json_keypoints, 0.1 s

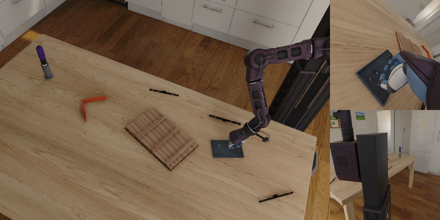R 334 -508 21, 0 1 -100, 29 -96 -1, 2, tips 15 29 91, 15 50 91, 5 36 62, -8 34 56, -18 33 50. Base. Camera 1055 -902 1208, -62 4 -79, -1 100 6
{"arm": {"points": [334.2, -508.8, 141.0, 331.0, -497.6, 21.1, 337.3, -518.4, 21.0], "thumb": [14.8, 28.7, 90.7], "index": [15.1, 50.0, 91.5], "middle": [5.2, 36.1, 62.0], "ring": [-8.2, 33.9, 55.6], "little": [-17.8, 32.9, 50.2]}, "base": [0.0, 0.0, 0.000]}

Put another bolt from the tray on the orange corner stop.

{"arm": {"points": [341.8, -506.2, 132.5, 339.1, -495.8, 12.5, 344.7, -516.9, 12.6], "thumb": [14.9, 28.5, 90.7], "index": [14.9, 49.8, 91.3], "middle": [5.1, 36.2, 62.2], "little": [-17.4, 32.7, 49.7]}}
